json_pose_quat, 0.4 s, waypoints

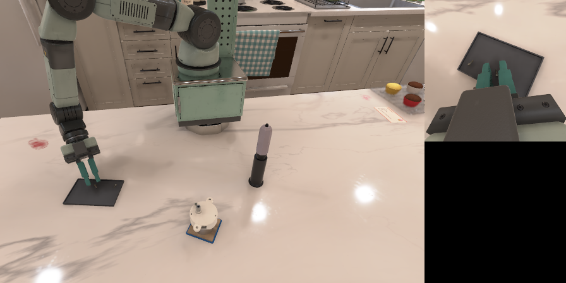R 296 -401 33, 67 26 -69, 36 -93 0, 16. Camera 847 -150 596, -76 16 -63, 19 98 2
{"arm": {"position": [0.296, -0.401, 0.033], "rotation": [0.072, -0.904, -0.171, -0.385], "gripper": 0.016}}

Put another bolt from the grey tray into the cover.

{"arm": {"position": [0.296, -0.400, 0.021]}}
